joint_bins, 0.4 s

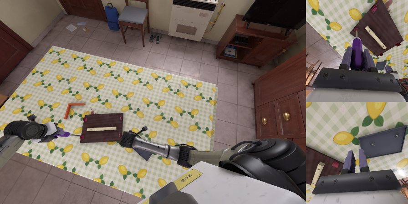R joints 1 -9 -46 90 -11 -100 116, 303 61 82, 4 -10 -99, -95 -32 0, 14. L joints 73 61 -97 92 80 -68 40, 511 408 247, 2 0 -100, 12 -99 0, 29. Torso joints 511. Base. Camera 209 -27 874, 32 -17 -93, -48 -88 0

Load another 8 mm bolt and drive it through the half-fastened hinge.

102 129 145 149 138 150 187 48 128 128 128 128 128 128 128 0 128 128 128 128
